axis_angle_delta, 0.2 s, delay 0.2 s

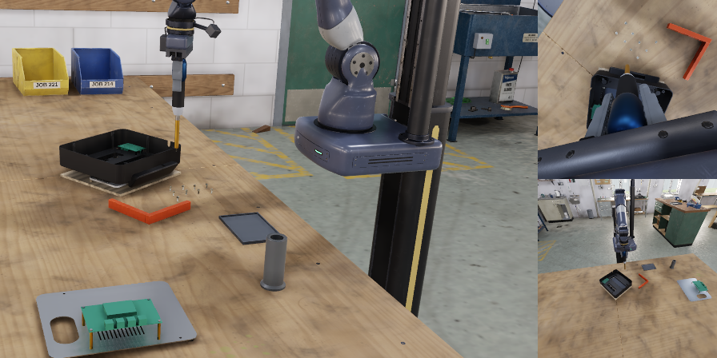R 504 -34 260, 0 0 -100, 44 90 0, 35. Base. Camera 1029 1664 664, -39 -86 -33, -92 39 8

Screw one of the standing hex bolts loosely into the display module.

position: 1.3 -9.0 0.1; gripper: 0.0
